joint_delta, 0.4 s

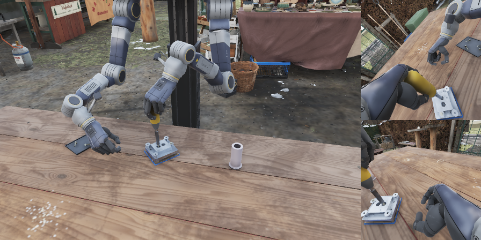R joints 13 34 -13 52 61 -75 -29, 555 -80 71, -33 58 -75, 87 50 0, 11, tips 18 28 106, 18 66 108, 6 44 74, -10 40 66, -21 39 59. L joints 13 29 -33 103 24 -89 1, 492 51 194, -4 -8 -100, -87 50 0, 20, tips 17 -28 125, 24 -66 126, 7 -61 124, -10 -43 56, -21 -42 51. Torso joints 620. Base. Camera 1216 359 662, -81 -24 -54, -26 96 -4

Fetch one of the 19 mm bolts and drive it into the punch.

R500499500501500500500499t500500500i500499500m500500501r500500500l501500500 L500502501503501498502485t502485496i498512497m500502499r500501500l500500500 B500500500
